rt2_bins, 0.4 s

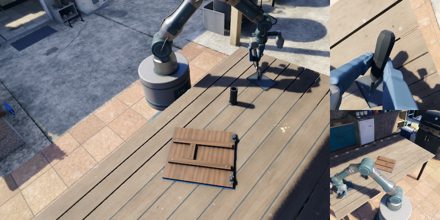R 453 388 818, -6 6 -100, 73 68 0, 29. Base. Camera 1053 -800 1770, -57 40 -72, 69 71 -15

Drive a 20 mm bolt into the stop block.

0 135 120 128 128 128 128 255 128 128 128
